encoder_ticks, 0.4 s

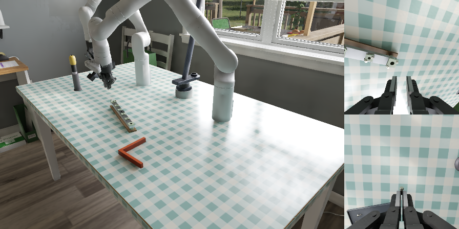R joints -72 22 -25 120 9 46 135, 257 -571 893, -3 10 -99, 100 4 -2, 2. L joints 44 42 10 82 -37 59 -28, 419 -118 902, -21 -35 -91, 23 -93 31, 15. Camera 980 1032 1339, -59 -68 -44, -76 65 -1
1225,2296,1769,3415,2146,2567,3582,2,2553,2525,2163,2983,1632,2719,1728,15

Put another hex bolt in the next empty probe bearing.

1344,2258,1738,3439,2073,2596,3401,0,2483,2540,2132,2979,1490,2756,1622,15
